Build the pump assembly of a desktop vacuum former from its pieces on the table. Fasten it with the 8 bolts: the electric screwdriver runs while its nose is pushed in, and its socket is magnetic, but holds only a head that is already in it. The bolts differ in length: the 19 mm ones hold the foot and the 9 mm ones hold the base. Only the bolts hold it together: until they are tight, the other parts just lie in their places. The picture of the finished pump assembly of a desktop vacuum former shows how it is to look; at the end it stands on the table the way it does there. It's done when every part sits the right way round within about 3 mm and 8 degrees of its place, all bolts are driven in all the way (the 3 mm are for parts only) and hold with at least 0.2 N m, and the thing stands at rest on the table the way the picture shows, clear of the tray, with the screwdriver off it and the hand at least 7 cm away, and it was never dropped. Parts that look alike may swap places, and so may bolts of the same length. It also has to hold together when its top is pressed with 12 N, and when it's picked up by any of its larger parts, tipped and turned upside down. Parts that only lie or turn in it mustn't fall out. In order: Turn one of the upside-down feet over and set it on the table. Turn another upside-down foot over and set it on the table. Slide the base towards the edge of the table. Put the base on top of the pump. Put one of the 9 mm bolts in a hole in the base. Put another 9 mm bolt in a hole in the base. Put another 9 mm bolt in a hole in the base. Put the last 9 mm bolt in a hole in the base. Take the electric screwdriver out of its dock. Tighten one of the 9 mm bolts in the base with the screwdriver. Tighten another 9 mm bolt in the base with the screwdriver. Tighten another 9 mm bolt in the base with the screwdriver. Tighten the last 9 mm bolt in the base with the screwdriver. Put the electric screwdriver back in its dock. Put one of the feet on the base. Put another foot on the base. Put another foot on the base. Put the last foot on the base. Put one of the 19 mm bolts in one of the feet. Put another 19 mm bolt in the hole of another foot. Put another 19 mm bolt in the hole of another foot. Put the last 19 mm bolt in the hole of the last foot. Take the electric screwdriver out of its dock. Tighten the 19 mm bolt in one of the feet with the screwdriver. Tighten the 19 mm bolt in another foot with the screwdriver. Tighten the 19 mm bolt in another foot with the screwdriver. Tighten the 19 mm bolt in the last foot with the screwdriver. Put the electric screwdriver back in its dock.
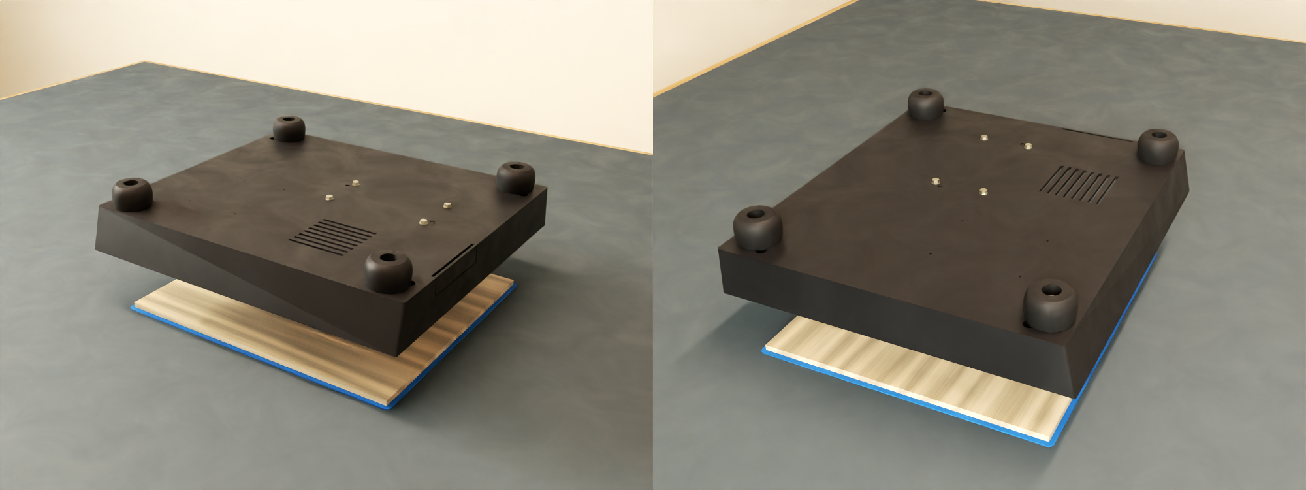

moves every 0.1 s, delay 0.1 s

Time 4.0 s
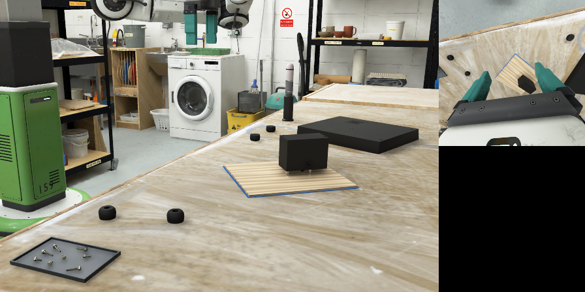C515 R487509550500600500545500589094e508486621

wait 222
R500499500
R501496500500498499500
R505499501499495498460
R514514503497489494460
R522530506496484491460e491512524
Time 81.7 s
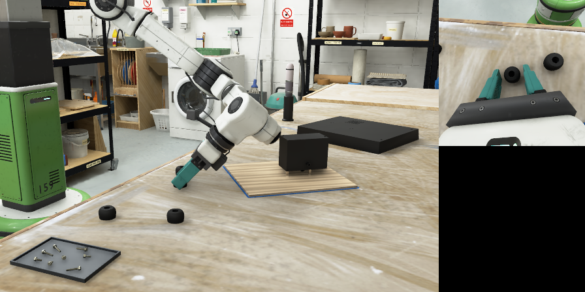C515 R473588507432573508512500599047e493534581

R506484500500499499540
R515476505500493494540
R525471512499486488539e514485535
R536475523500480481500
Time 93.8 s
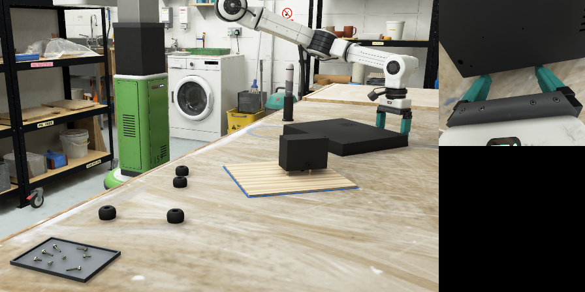C515 R641588618501600500459500591094e594513684

R475499477500512500500
R475498478500512500500
R474499479500512501500
R473499480500512501500e500500492
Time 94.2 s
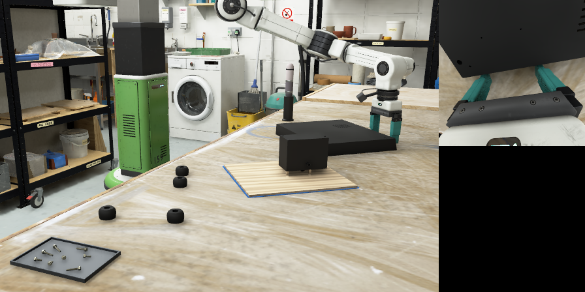C515 R630588608501600500475500597094e594514680

R472500481500512500500
R471500481500512500500
R470500482500512501500
R470500485500512500500
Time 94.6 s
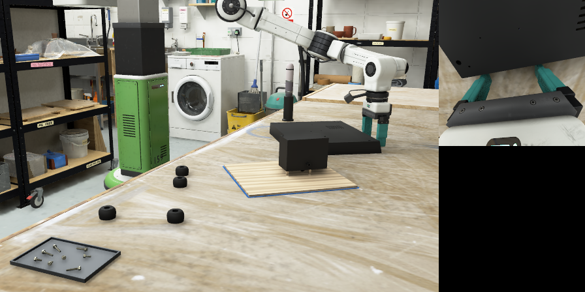C515 R620588601501600500490500600094e593515678

R468500486500512500500e499500494
R467500487500512500500
R466499487500512501500
R465500489500512501500
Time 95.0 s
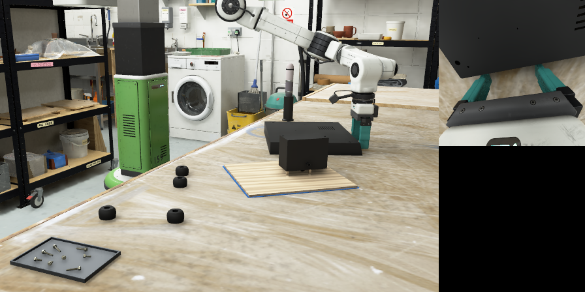C515 R605588594501600500510500600094e593515674

R465500491500512500500
R466500493500512500500
R466499495500512501500e499500494
R465499496500512501500
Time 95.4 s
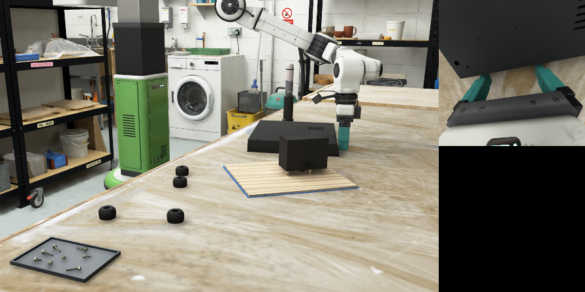C515 R591588590501600500527500596094e592517672

R465499498500512500500
R464500500500512500500
R464500501500512500500
R464500501500512500500e498500493
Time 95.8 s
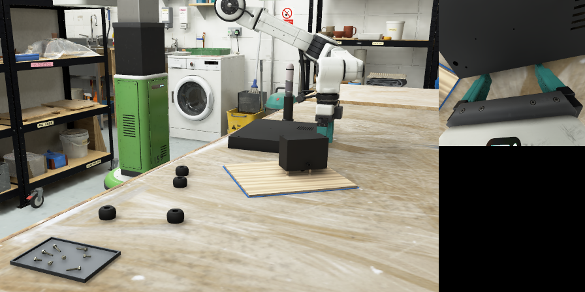C515 R576588590501600499543500590094e591518670

R465500502500512500500
R466500504501512501500
R466500506501512501500
R467500508500512500500
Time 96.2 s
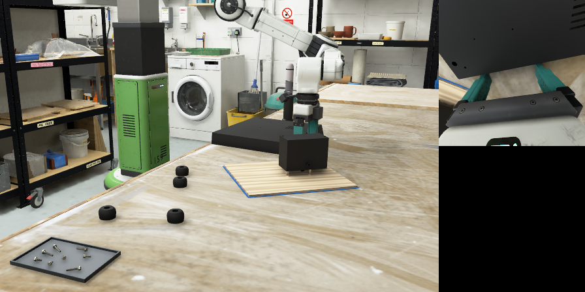C515 R563588590500600500556500583094e590518668

R468500510500512500500e499500495
R471500510500511500500
R475500509500510500500
R481500508501508501500
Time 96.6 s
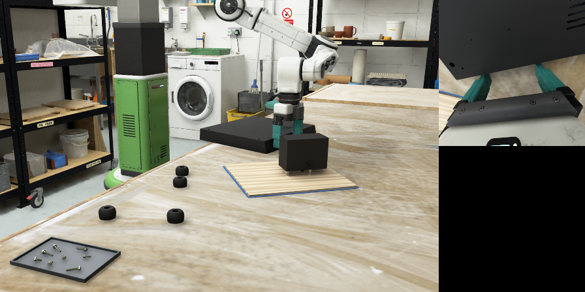C515 R549588594501600499571500571094e589519666

R488500506501505501500
R494500504
R498500502500501500500
hold
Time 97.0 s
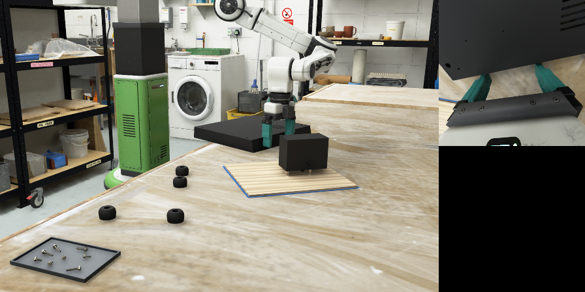C515 R545588596500600500574500567094e589520666

hold
hold
hold
hold
hold
hold
hold
hold
hold
hold
hold
hold
hold
hold
hold
hold
R499500500
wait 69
R500499500
R501495499
R502489498
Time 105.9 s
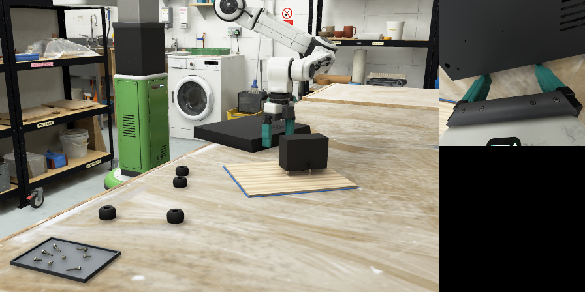C515 R544588596500600500575500566094e589519666

R504482496
R505476495500500500495e506485495
R505478495
R504485496
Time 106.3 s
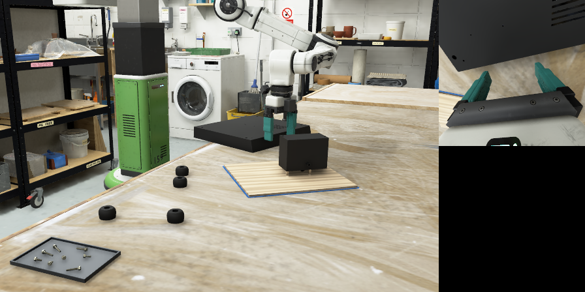C515 R546580595500600499575500566094e591514664

R502493497500500500495
hold
R500499500500500500495
hold
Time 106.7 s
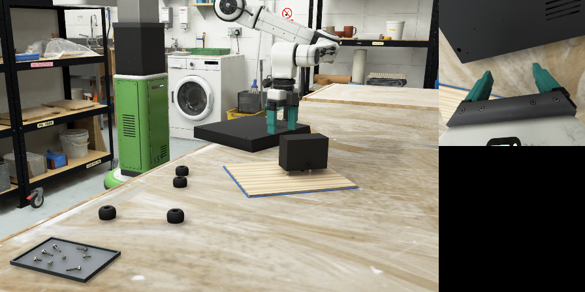C515 R547577594500600499575500566081e591514664

R500500500500500500495
hold
R499500500500500500495
hold
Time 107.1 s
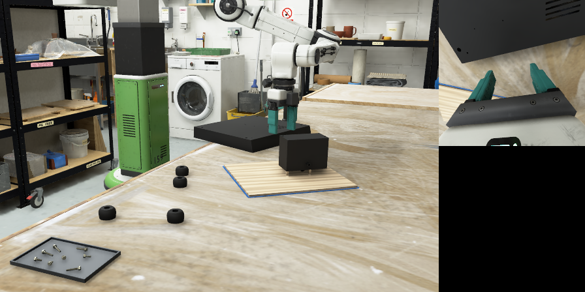C515 R547577594500600499575500566071e591514664

hold
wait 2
B500499500
B499496500
B498492500
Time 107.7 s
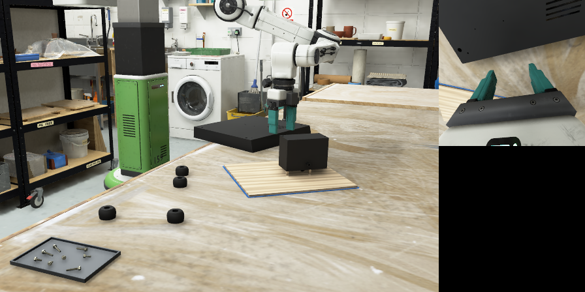C515 R547577593500600499575500566070e591514663

B497488500
B497483500
B496479500
B495476500
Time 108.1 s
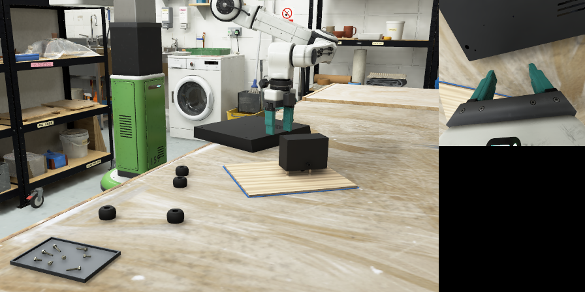C515 R543577589500600499575501566070e588514659

B494472500
B493468500
B492464500
B492461501
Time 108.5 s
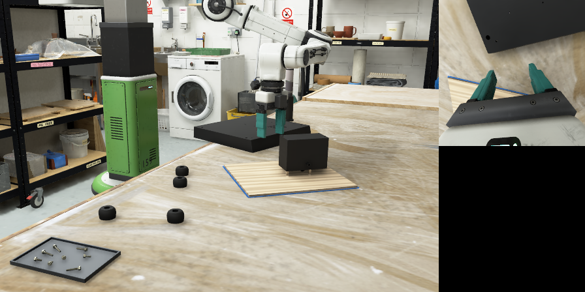C515 R534577578500600499575501566070e577514646

R500500500 B491458501
B490455500
B490452500
B490450500
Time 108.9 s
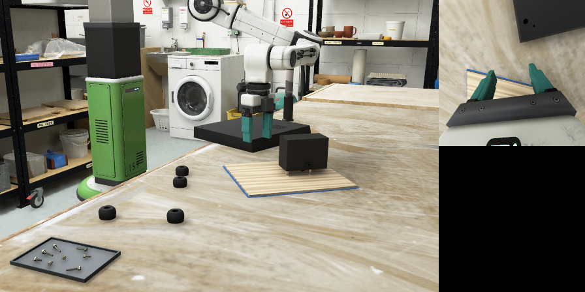C515 R522577563500600499575500566070e565514631

B489448500
B488446500
B488444500
B488442500
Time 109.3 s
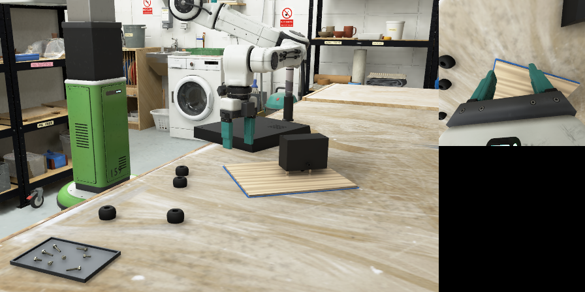C515 R507577544500600499575500566070e549514612

B487441500
B487441500
B487441500
B487440501
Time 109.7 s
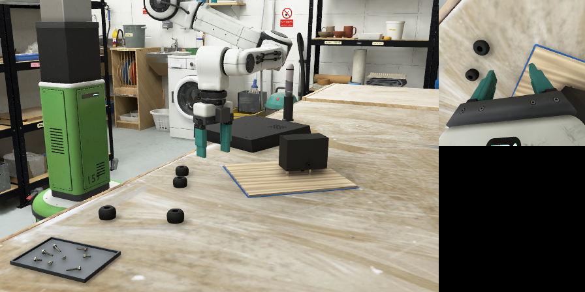C515 R492577526500600499575500566070e537514596

B488440501
B488440500
B487441500
B487442500
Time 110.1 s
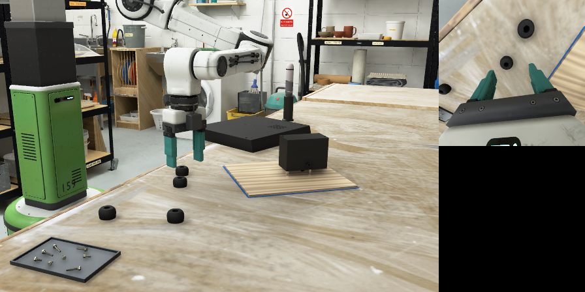C515 R474577502500600499575500567070e515514570

B488443500
B489445500
B489446500
B489448500
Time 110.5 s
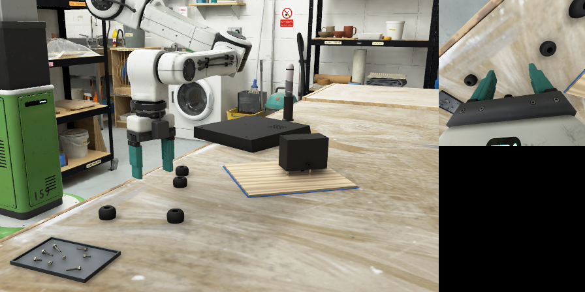C515 R459577485500600499575500567070e504514555

B489451500
B490454500
B491456501
B491459501
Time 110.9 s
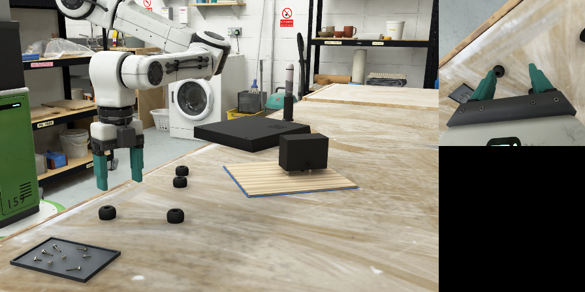C515 R445577468500600499575500567070e489514538

B492462500
B493466500
B493470500
B494473500
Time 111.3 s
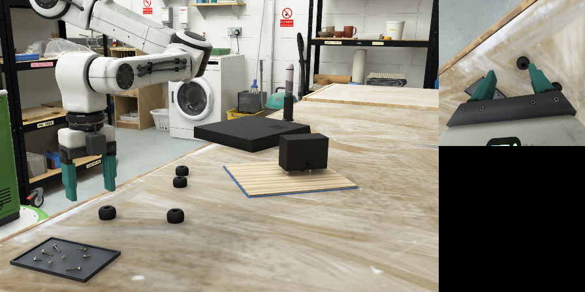C515 R435577454500600500574500567070e479514524

B495476500
B496481500
B497485500
B498489500
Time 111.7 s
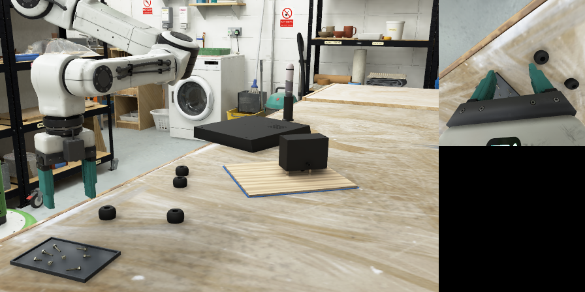C515 R427577445500600499575500567070e471514515

B499493500
hold
hold
hold
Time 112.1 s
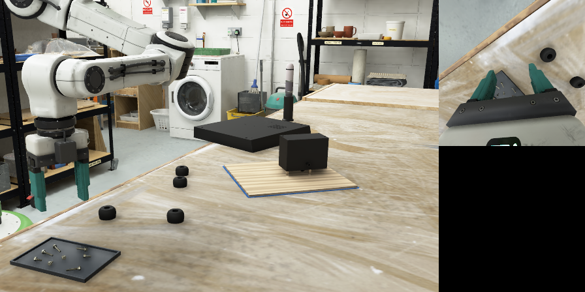C515 R426577443500600499575500567070e470514513

hold
hold
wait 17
R500500502500501500500
R500500508501504500500
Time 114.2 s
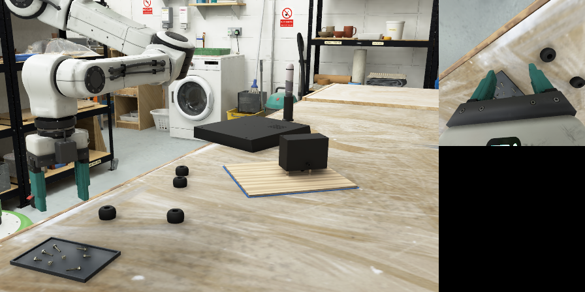C515 R426577443500600499575500566070e470514514

R501501517502506502500
R502502531505507505500
R503503544508506509500
R503503552509501512500e504503545
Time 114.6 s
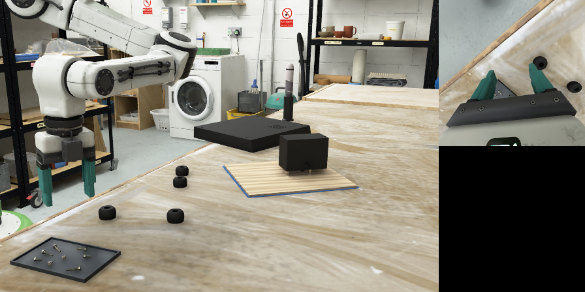C515 R427578456493600506581502559070e472514523

R504503555509495514500
R504502555508491515500
R504502555506489515500
R504502555504487516500
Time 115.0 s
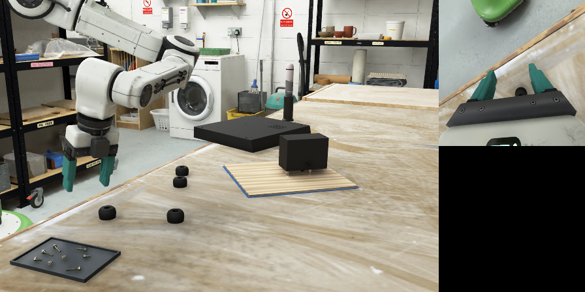C515 R428579479472595515572511568070e470518549

R504502555502486516500e476505575
R505501553499485516500
R507500552497484516500
R506501551495483516500
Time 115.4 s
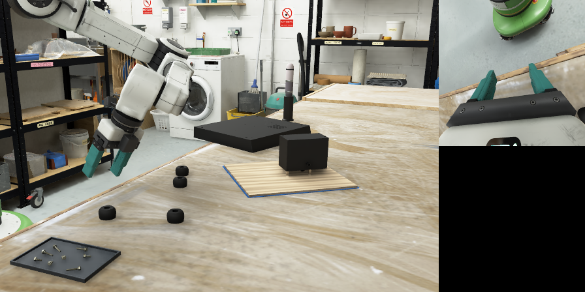C515 R430580498451587507555525580070e461519572

R505500550494483515500
R506499550492482513500
R508498550490481511500e439496551
R510497551488480510500
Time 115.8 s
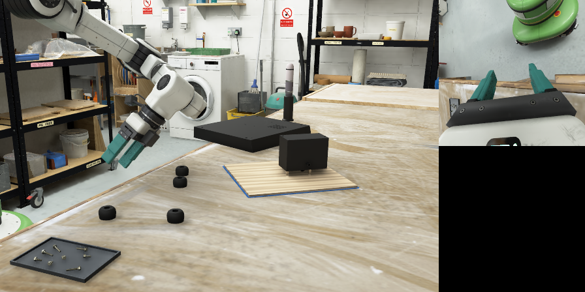C515 R433580522435573479522545587070e432520605

R511497550487479508500
R512497549486478506500
R512498549486478505500
R514497549485477502500
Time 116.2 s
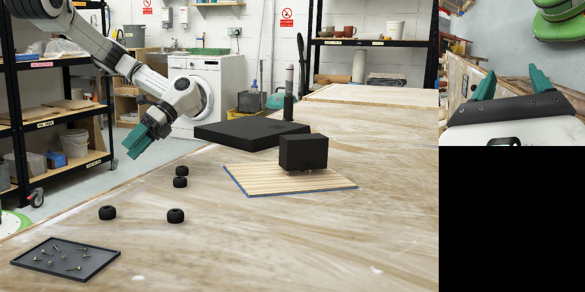C515 R438578544441559445490563577070e405521616

R515496549485477500500e453505505
R516496548486476498500
R516497547486475496500
R517497549487474494500
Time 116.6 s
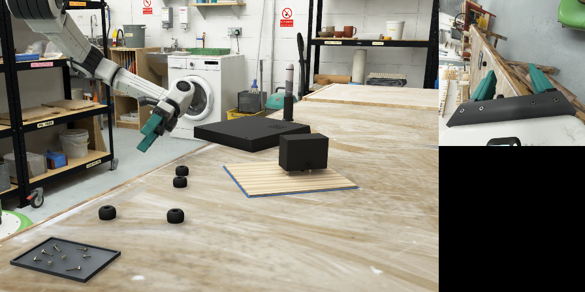C515 R445577564467545417469578554070e386524616

R518496551488473492500e471511492
R519496552489472490500
R520497553490472489500
R522497554492471488500e485515489
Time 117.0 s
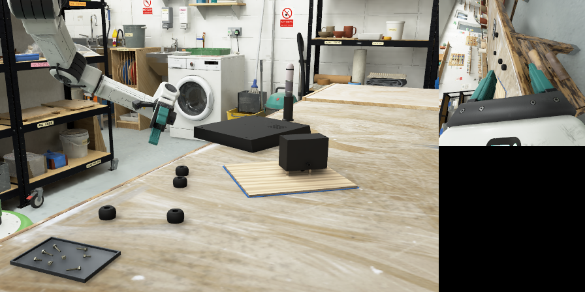C515 R453575587509531405464590526070e375530612

R523497555494470487500
R524496556496469486500
R524496557497468485500e493517485
R523494558499467485500
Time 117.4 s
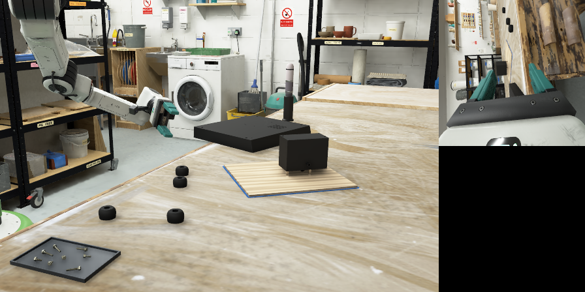C515 R462574610554518418477597505070e371537606

R520493557501467486500e494524478
R517494550502468487500
R515495541502472488500
R511495527501480491500e503520478
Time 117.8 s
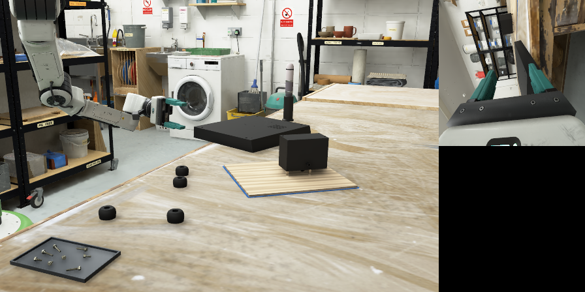C515 R468571632586505450495600501070e370546598

R507497513499488495500
R503498504499494498500
hold
hold
